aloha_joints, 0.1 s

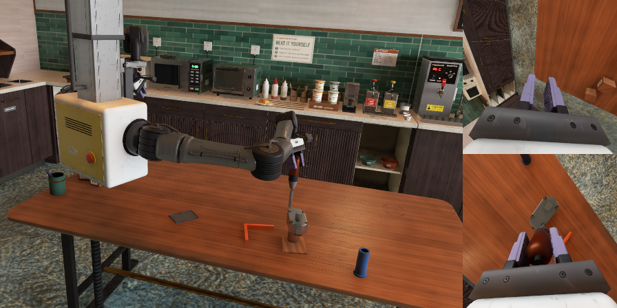R joints 82 69 -72 95 -113 113 119, 497 -530 341, -7 -39 -92, -99 15 1, 36. L joints 81 66 -52 113 68 -100 -38, 526 403 469, 55 15 -82, -79 -21 -57, 20. Torso joints 359. Base. Camera -808 -1176 867, 76 56 -33, 61 -79 6
[1.416, 1.147, -0.908, 1.965, 1.180, -1.739, -0.658, 0.21, 1.428, 1.199, -1.262, 1.657, -1.972, 1.965, 2.068, 0.38, 0.359, 0.000, 0.000, 0.000]

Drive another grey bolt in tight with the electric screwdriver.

[1.415, 1.146, -0.909, 1.965, 1.179, -1.738, -0.657, 0.21, 1.413, 1.203, -1.263, 1.658, -1.972, 1.946, 2.066, 0.28, 0.359, 0.000, 0.000, 0.000]
